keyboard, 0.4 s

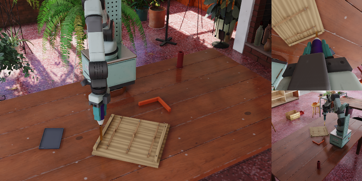R -141 871 1167, 0 100 -1, -45 -1 -89, 35. Camera 1068, 1 54 84, 100 -2 0

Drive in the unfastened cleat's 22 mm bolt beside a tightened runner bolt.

> a4 f1 s2 x10
